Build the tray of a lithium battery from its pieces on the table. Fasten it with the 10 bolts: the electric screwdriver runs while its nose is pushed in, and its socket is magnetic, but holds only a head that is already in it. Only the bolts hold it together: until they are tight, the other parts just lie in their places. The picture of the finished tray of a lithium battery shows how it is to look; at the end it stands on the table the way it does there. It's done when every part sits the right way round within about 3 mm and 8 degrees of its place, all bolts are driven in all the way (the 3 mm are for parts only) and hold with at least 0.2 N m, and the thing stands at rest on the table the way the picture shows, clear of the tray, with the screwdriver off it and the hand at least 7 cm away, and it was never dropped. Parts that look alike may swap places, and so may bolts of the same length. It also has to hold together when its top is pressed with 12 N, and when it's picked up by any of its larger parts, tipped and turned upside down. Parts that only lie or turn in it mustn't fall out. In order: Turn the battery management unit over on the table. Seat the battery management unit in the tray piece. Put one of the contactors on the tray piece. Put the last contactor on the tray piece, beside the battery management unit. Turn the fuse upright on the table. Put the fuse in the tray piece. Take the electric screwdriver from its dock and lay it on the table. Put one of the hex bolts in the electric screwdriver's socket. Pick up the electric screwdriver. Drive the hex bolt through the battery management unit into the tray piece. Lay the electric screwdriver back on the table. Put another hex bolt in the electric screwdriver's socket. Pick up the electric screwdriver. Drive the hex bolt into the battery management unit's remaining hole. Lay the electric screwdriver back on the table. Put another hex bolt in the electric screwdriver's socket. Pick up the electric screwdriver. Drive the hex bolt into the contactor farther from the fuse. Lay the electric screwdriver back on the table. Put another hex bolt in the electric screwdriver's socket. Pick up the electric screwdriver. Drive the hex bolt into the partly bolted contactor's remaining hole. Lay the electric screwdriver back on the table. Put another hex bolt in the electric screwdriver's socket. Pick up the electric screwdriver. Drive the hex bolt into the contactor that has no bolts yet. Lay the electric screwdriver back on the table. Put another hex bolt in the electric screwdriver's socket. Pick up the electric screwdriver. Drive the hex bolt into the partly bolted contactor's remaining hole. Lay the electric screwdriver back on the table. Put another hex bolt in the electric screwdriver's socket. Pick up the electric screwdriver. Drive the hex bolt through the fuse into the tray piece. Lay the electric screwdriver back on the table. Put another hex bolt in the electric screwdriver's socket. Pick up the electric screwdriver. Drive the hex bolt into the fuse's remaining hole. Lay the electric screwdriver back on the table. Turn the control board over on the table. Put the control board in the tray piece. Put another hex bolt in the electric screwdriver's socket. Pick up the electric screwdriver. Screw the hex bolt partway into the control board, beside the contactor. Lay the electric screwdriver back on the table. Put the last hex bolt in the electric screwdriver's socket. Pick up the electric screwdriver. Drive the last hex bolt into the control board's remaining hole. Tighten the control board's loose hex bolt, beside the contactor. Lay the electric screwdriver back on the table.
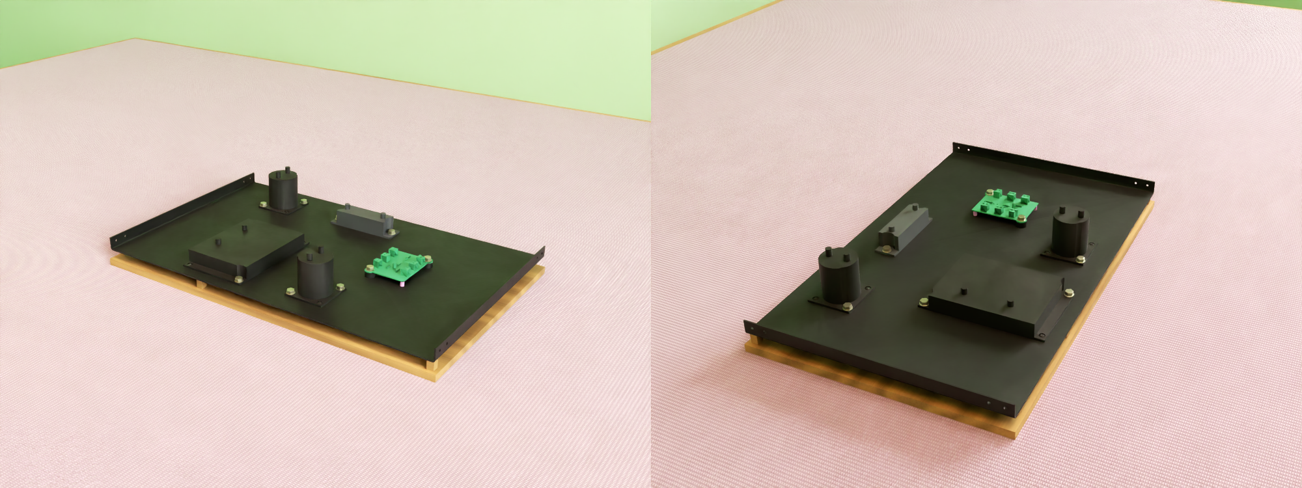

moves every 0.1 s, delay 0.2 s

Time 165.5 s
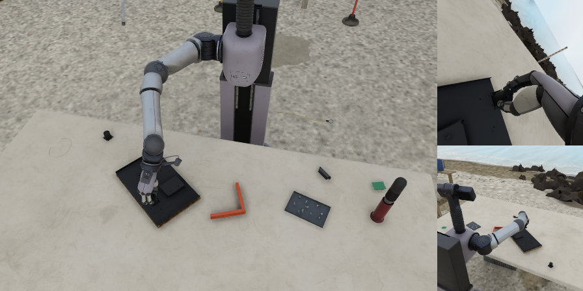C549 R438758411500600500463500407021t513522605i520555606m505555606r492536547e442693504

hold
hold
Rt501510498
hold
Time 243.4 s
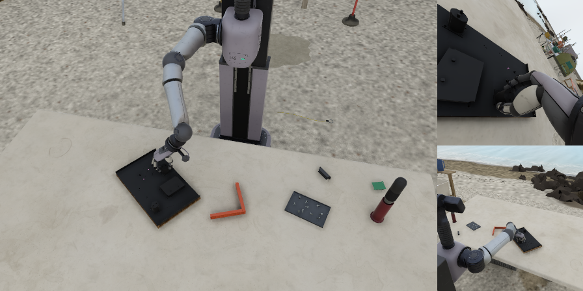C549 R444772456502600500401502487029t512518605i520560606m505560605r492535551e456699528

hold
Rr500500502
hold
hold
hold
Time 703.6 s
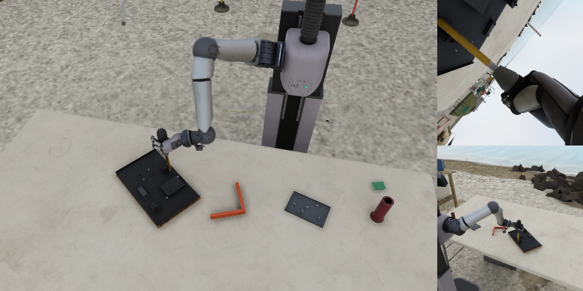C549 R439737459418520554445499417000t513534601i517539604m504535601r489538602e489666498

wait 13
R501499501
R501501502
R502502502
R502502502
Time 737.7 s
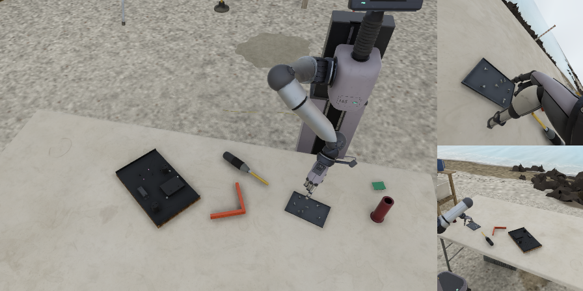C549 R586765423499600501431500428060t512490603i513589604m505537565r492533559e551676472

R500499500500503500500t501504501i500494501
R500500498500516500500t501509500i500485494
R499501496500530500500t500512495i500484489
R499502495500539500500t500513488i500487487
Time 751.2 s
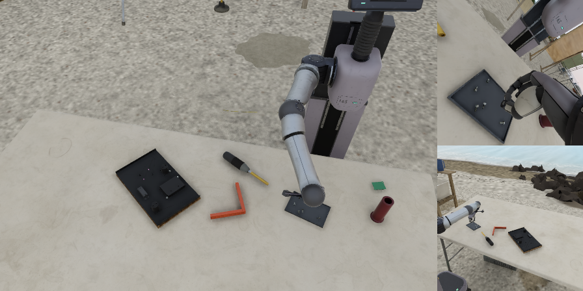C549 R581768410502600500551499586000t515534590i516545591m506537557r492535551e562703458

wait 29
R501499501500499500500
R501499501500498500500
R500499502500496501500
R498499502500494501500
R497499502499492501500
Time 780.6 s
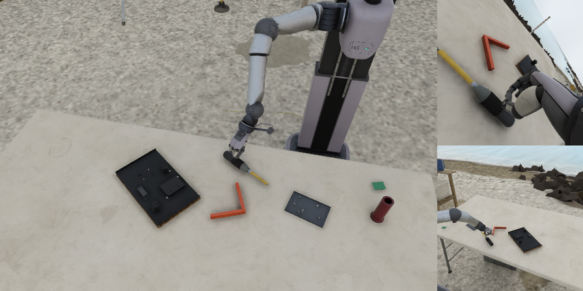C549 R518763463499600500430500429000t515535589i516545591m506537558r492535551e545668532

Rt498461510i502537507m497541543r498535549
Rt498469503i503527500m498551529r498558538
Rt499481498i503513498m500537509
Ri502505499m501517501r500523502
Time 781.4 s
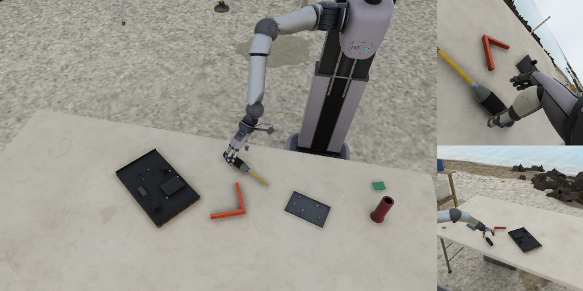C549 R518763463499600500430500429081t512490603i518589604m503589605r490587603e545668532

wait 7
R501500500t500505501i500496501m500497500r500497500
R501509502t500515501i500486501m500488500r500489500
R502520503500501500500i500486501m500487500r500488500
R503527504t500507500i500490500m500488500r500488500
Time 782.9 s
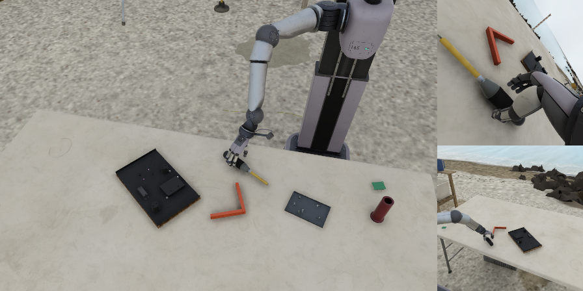C549 R519774463499600501429500430057t512505604i518574605m504575605r490576602e547675529

hold
hold
Rt500503500i500498500m500498500r500498500
Rt500506500i500496500m500495500r500495500
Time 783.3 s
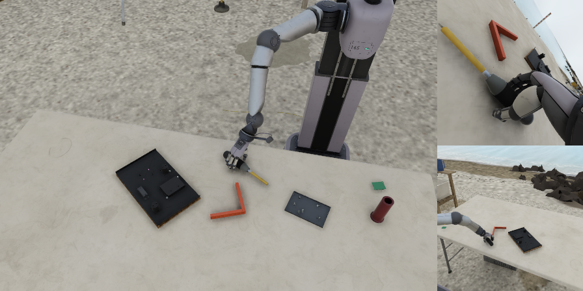C549 R519777464499600501428500430056t513505604i518574605m504574605r490574602e547678528

Ri500496500
Rt500505500i500495500m500495500r500495500
Rt500504500i500495500m500495500r500495500
Rt500504500i500495500m500495500r500495500
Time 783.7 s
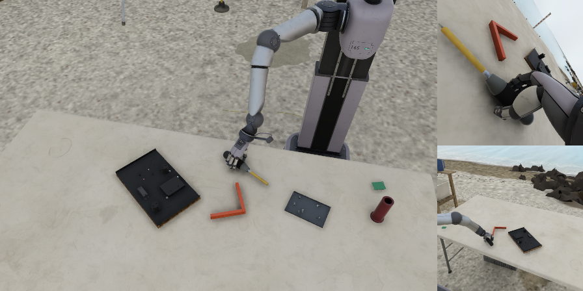C549 R519777464499600501428500430046t513511604i518569605m504569605r490569602e547678528

Rt500504500i500495500m500495500r500495500
Rt500504500i500495500m500495500r500495500
Rt500504500i500495500m500501500r499500500
Ri500494500r500501500
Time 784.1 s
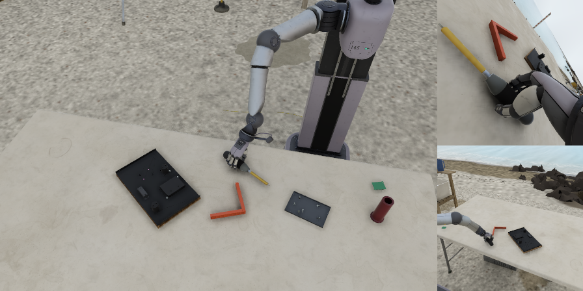C549 R519777464499600501428500430036t513515604i518564605m504564605r490564602e547678528

Rt500499500i500497500r500502500
Rt501511498i500493498m500495499r500498500
Rt502526493i500486496m500490498r500496499
Rt504538484i499479492m500487496r500494499
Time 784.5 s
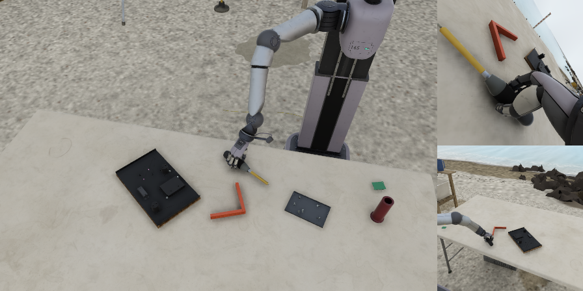C549 R519777464499600501428500430033t513516604i518561606m504564605r490564602e547678528

Ri499478493m500490497r500495499
Rt504536484i499477492m500488497
R501498500r500495499
Ri500476492
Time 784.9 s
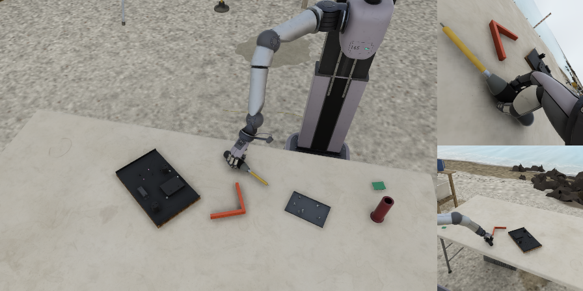C549 R519777464499600501428500430028t513520604i517560605m503561604r489562602e547678528

Rr501495499
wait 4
Rt503536484i499477492
hold
hold
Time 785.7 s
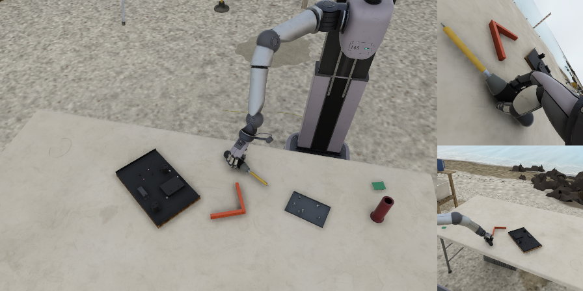C549 R519777464499600501428500430028t513519604i517560605m503560605r490561602e547678528

hold
R501496501
R501486501
R500474501
R500461500e491474515
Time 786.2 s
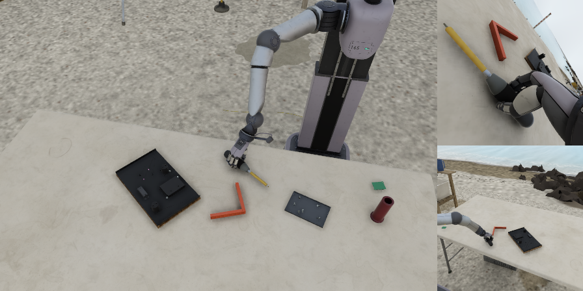C549 R519776464499600501429500430028t514519604i516560605m503560605r490561602e547677528

R500452500500500501500t502536483
R501447500502498502500
R502448501504496504500
R503455501508492509500t501536484
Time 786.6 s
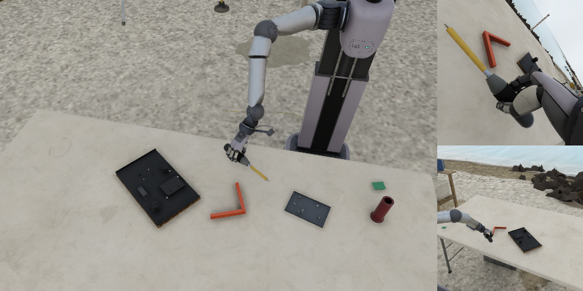C549 R518762464498600501429500430028t514520604i516560605m503560605r490561602e544667533

R505464500512487514500m501489496
R506474499516483519500
R507481498518479524500
R507486498518477527500
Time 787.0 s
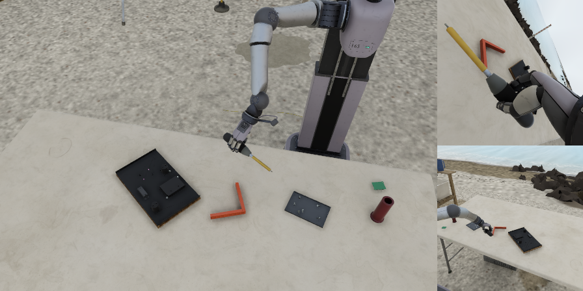C549 R519750464487599510437499423028t513520604i516560605m503560605r490561602e544659535

R507488499516476529500
R507488500514476531500r500496500
R507489501512476532500e512495486
R507489502509476532500
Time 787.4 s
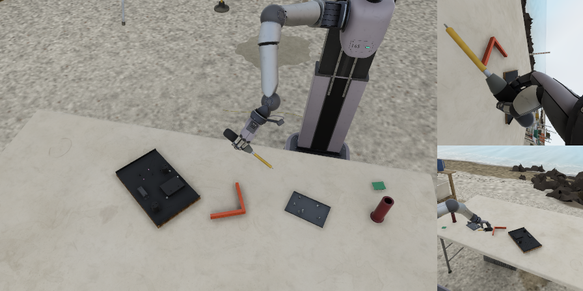C549 R519744463448583521464500407028t513520604i516560605m504560605r490561602e550653527

R506490503507476533500r500495499
R505490503505476533500t501536484
R505491503503476534500
R504491503500476534500e505511489
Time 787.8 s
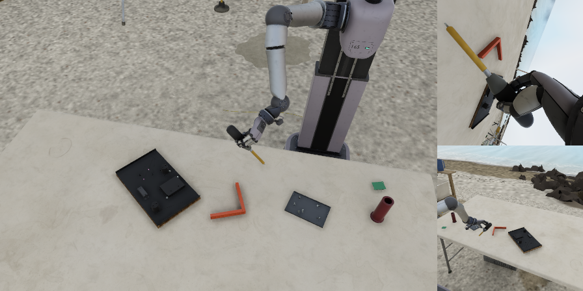C549 R520740463416553508491501400028t513520604i516560605m504560605r489560602e554652523

R504491503498476533500t500536484
R503493504496477530500
R503496503495479527500
R502502503494483522500
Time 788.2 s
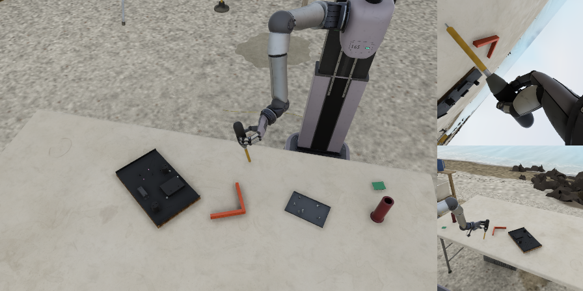C549 R520736463403517481519503402028t513520604i516560605m504560605r489560602e556656519

R502506502495487517500
R502505502
hold
hold
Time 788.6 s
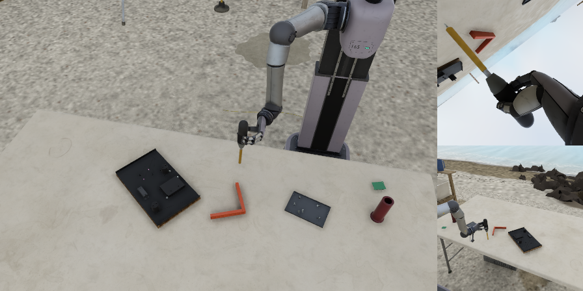C549 R521737463407494465535503406028t513520604i516560605m504560605r489560602e557664516

hold
hold
Rt500535484
hold
hold
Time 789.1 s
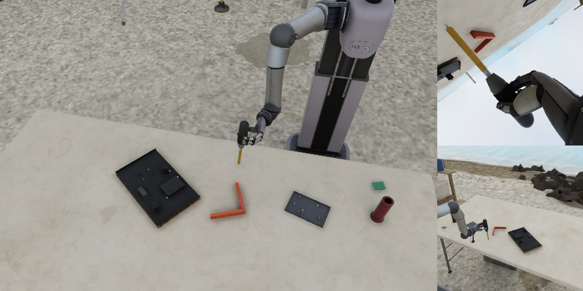C549 R521737463407493464536503407028t513520604i516560605m504560605r489560602e557665516

Ri501477492
hold
hold
Rt500536484
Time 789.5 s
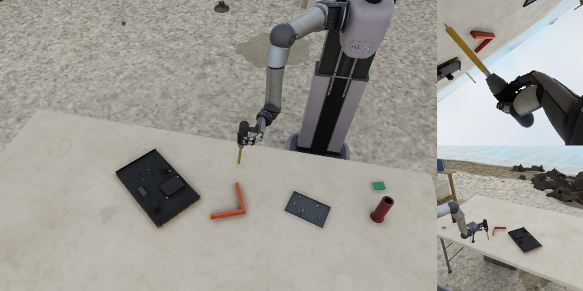C549 R521737463407493464536503407028t513520604i517560605m504560605r489560602e557665516

Ri499478493
hold
hold
hold
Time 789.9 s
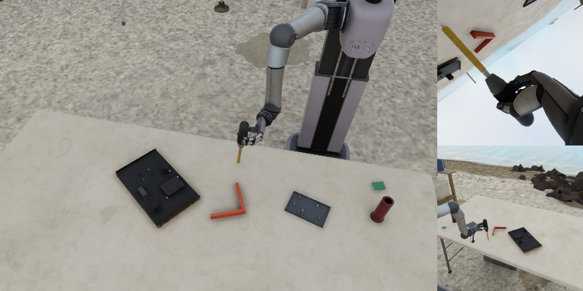C549 R521737463407493464536503407028t512520604i518560605m504560605r489561602e557665516

R501499501
R501500501
R501502501
R501504501
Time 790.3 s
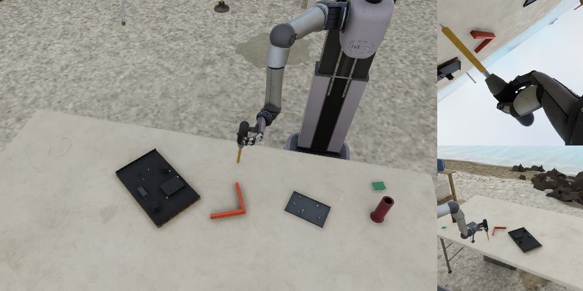C549 R521738463407493464536503407028t512520604i518560605m504560605r489561602e557665516

R501504501
R501504501
R502504501
R502504500
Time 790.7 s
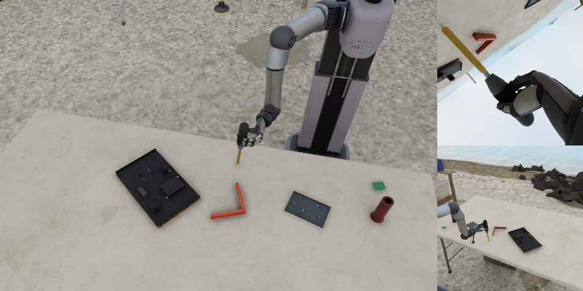C549 R521739464407493464535503407028t512520604i518560605m504560605r489561602e557667515

R502503500
R501498501
hold
hold
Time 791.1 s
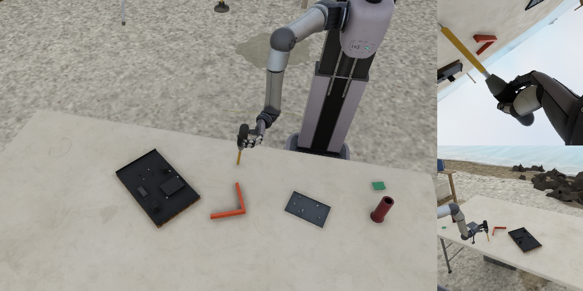C549 R521741463407493464536503407028t512520604i518560605m504560605r489561602e557668515

hold
Rt502535484
hold
hold
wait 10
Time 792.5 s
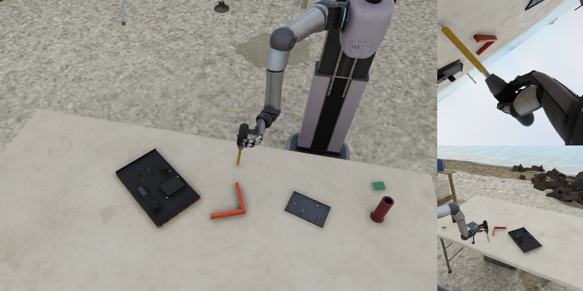C549 R521740464407493464536503407029t512519604i518560605m504560605r489561602e557668515

R501499500t500519494i500488497m500494498r500497499
Rt501500500i500499500m500499500r500499500
Rt500499500i500502500m500502500r500502500
Rt500498500i500503500m500503500r500503500
Rt499499500i500503500m500503500r500504500
Ri500502500m500502500
R498499499501499498500r500499500
R491499495502499494500t500498500i500499500m500499500
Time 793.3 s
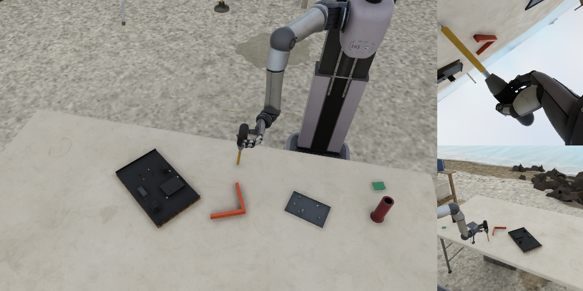C549 R521740463407493464536503407035t512516604i518563606m504563605r489564602e557668515

R485499491503500490500t501500500m500498500
R481498489503500487500
R484498491502500489500t500501500
R491498495502500493500t500501500
